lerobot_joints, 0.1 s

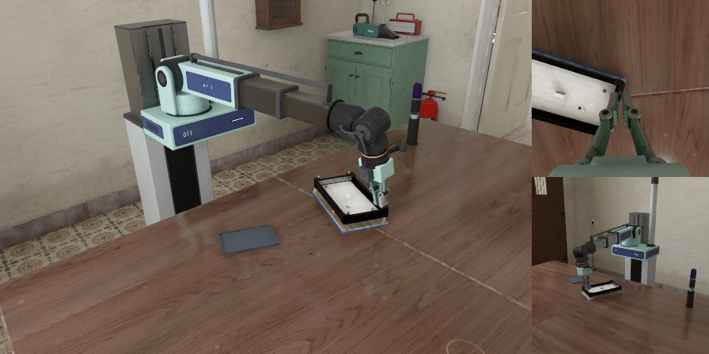R joints -8 87 137 136 13 -85 -79, 777 158 81, 1 24 -97, 100 -7 0, 6. Torso joints 605. Base. Camera 1396 -670 658, -72 53 -44, 61 79 -5
{"j1.pos": -8.2, "j2.pos": 87.4, "j3.pos": 136.7, "j4.pos": 135.9, "j5.pos": 13.3, "j6.pos": -84.8, "j7.pos": -79.0, "grip.pos": 6, "t1.pos": 605.0, "forward.pos": 0.0, "left.pos": 0.0, "turn_left.pos": 0.0}

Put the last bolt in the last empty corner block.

{"j1.pos": -8.2, "j2.pos": 87.2, "j3.pos": 136.7, "j4.pos": 136.0, "j5.pos": 13.3, "j6.pos": -84.6, "j7.pos": -79.0, "grip.pos": 0, "t1.pos": 605.0, "forward.pos": 0.0, "left.pos": -0.1, "turn_left.pos": 0.0}
